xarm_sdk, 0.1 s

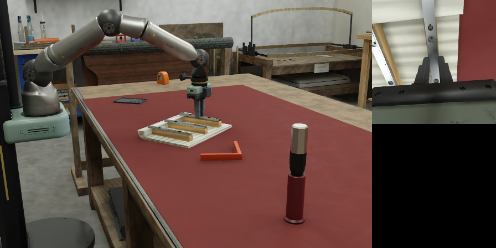R 631 -261 48, 0 0 -100, 83 55 0, 16. Base. Camera -31 -1828 496, 34 90 -28, 93 -36 -2
arm.set_servo_cartesian([630.7, -261.5, 47.9, -179.9, -0.2, 123.6])
arm.set_gripper_position(123)
base.move(0.0, 0.0, 0.0)

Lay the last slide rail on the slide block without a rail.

arm.set_servo_cartesian([630.7, -261.6, 43.8, -179.8, -0.1, 123.6])
arm.set_gripper_position(0)
